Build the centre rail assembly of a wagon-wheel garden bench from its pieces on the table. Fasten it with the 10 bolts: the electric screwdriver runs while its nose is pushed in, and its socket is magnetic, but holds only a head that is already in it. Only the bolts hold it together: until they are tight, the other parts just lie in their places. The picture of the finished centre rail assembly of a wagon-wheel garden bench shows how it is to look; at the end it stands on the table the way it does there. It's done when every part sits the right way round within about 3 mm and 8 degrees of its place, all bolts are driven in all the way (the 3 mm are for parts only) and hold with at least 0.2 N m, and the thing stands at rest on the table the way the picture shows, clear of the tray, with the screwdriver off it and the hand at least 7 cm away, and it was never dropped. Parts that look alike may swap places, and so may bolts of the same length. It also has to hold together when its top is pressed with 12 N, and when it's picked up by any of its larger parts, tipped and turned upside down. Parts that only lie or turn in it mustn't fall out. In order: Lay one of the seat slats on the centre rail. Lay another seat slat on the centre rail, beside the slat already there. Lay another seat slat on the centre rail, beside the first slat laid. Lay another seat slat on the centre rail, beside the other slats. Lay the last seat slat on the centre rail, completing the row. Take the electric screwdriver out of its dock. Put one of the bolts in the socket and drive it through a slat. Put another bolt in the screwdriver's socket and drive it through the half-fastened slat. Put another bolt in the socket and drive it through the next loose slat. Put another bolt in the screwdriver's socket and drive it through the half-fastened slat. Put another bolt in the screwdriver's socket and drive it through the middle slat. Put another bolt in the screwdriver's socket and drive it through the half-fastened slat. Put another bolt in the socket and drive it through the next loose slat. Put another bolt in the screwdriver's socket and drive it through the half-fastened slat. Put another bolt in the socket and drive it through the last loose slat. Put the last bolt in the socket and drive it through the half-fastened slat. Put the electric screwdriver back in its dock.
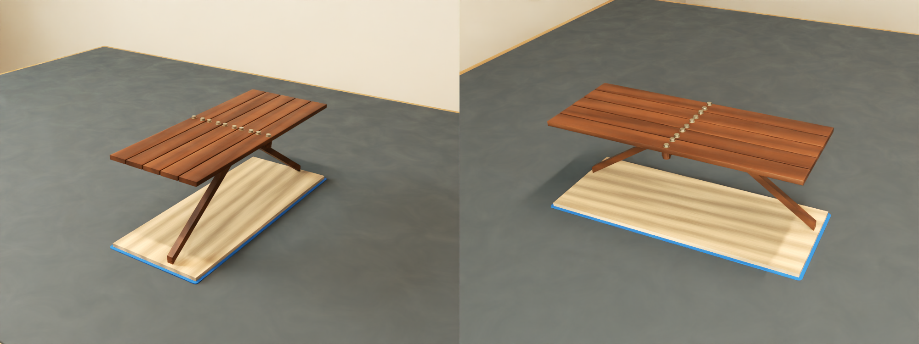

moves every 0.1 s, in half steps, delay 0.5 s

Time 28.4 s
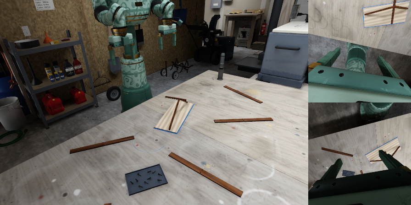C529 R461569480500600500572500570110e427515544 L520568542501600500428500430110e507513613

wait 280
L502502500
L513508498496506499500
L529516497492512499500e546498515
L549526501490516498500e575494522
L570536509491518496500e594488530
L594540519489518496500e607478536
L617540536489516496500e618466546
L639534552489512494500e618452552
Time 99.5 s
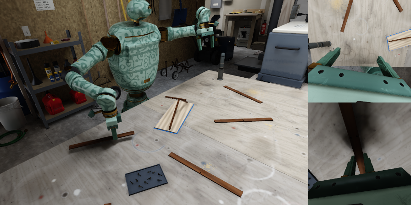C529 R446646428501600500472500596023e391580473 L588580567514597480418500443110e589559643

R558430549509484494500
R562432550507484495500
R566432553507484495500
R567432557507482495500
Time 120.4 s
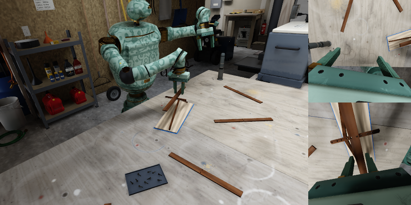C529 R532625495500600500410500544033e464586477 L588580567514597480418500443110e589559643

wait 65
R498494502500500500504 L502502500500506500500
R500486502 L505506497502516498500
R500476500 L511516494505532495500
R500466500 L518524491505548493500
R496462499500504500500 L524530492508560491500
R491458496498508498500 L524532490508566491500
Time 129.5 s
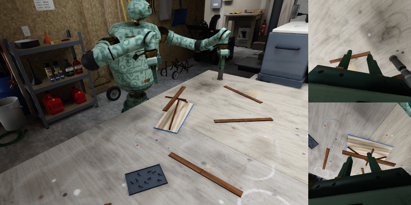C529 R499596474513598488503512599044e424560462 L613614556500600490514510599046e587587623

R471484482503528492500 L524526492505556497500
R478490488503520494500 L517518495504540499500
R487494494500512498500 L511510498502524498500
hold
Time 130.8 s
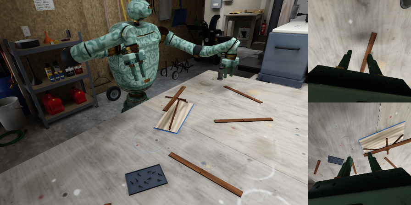C529 R482587464520597485558501581046e401555466 L625628552499600501590501544046e582593606

B511509500
B515513500
B518515500
B519515500
B517514500
B513511500
B508507500
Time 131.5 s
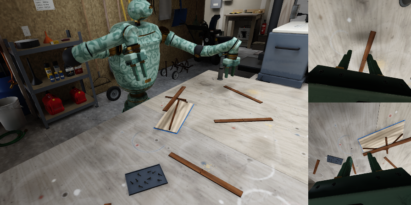C529 R484587463520597485558501581046e405555466 L627627551499600501590501544046e585593606

hold
R496498501
hold
hold
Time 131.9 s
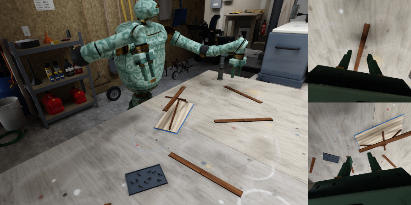C529 R495587462519597485558501581046e414555465 L638628550499600501590501544046e595593605

hold
hold
hold
hold
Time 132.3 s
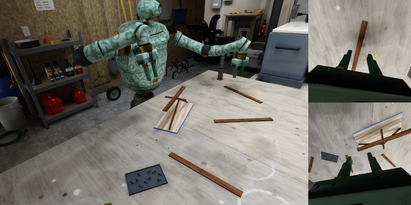C529 R497587462519597485558501581046e417555465 L640627550499600501590501544046e598593605

hold
hold
hold
hold
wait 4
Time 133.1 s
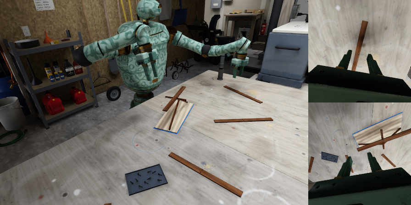C529 R497587462520597485558501581046e417555465 L640628550499600501590501544046e598593605

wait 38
L500508502
L498522502
L500544502
L504564503
L504566503
L502550500
L500528498
L498512500
hold
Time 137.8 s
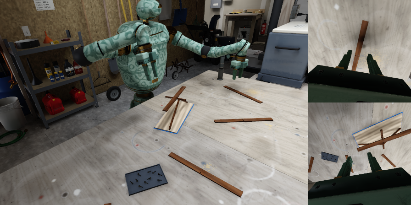C529 R497587462520597485558501581046e417555465 L640632550499600501590501544046e597595605

hold
hold
hold
hold
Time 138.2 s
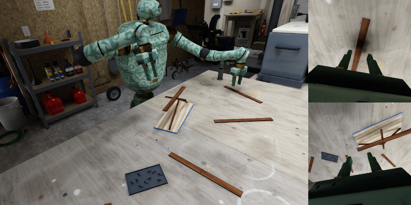C529 R497587462520597485558501581046e417555465 L641644550498600501590501544046e594599604

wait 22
L498504500500500500496
L496512499
L496522501500500500493
L495526505
L495528505
L496526501
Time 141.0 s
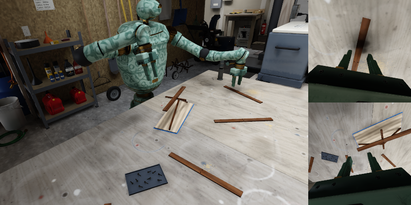C529 R497587462520597485558501581046e417555465 L641644550499600501590501544046e594599605

L498522500
L498520500
L498514500500500500503
hold
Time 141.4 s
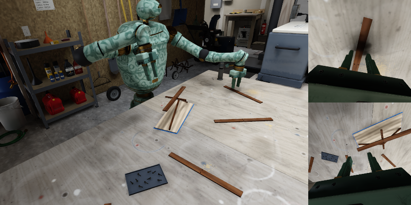C529 R497587462520597485558501581046e417555465 L640648550499600501590501544037e593601605

L500500500500500500496
hold
hold
L498498500500500498506
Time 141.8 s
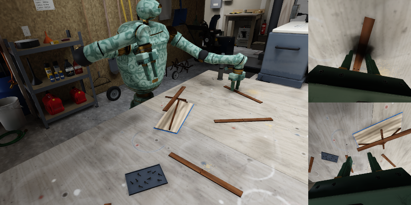C529 R497587462520597485558501581046e417555465 L639653550499600501590501545037e592603605

hold
L500498502500500500500
hold
hold
hold
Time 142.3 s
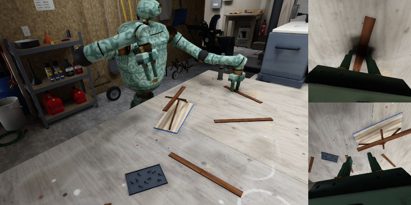C529 R497587462520597485558501581046e417555465 L639654550499600501590501544040e592603605

hold
hold
hold
hold
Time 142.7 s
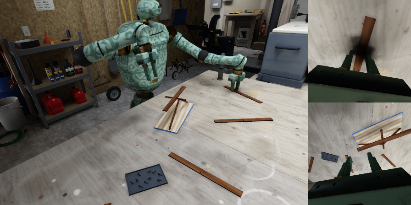C529 R497587462520597485558501581046e417555465 L639654550499600501590501544036e592603605

hold
hold
L500502500
L500506500
L500506500
L500506502
L500498500
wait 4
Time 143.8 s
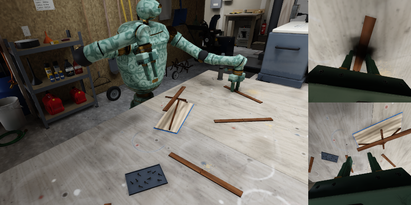C529 R497587462520597485558501581046e417555465 L639655550499600501590501545036e592603605

L500500502
hold
hold
hold
hold
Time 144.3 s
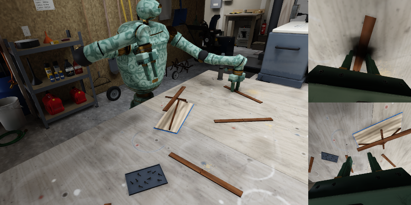C529 R497587462520597485558501581046e417555465 L639655550499600501590501544036e592603604

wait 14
L498496500
L498496502500500500474
hold
hold
L500498500
L500498500500500500490
L500498500500500500490
hold
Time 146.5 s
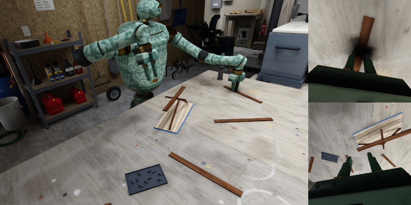C529 R497587462520597485558501581046e417555465 L639655550499600501590500544023e592603605

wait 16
L500488500
L498474500498500500500
L494460499498502500500
L487452496498508500500
L472448487494516497500
L455448480492526497500
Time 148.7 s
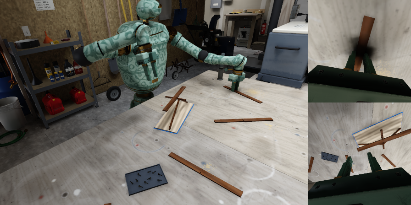C529 R497587462520597485558501581046e417555465 L639654550499600501590501544023e592603605

L444446475492536497500
L436440474492542497500
L429436469496544497500
L425434464500544498500
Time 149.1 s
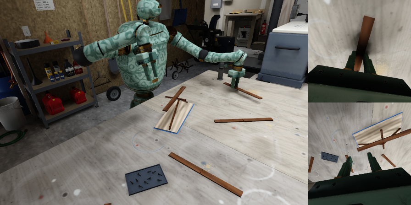C529 R497587462520597485558501581046e417555465 L637646549500600499591500541023e593602606

L425434464504544499500e527448487
L425436468508542499500e533428486
L424436472513540498500e531416473
L424436472514538499500e521410461
